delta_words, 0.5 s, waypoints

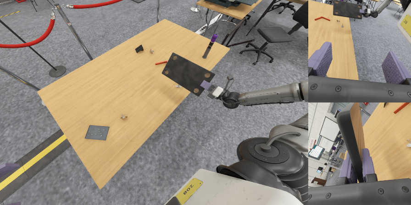R 303 503 390, -74 4 67, 49 72 50, 13. L -387 342 -72, 81 9 58, 59 -7 -81, 94. Base. Head -36 62. Camera 1512, 0 89 46, 100 0 0

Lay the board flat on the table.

R left 137 down 87 near 104 tipnear 20 cw 1 tipleft 22 close 13 L right 0
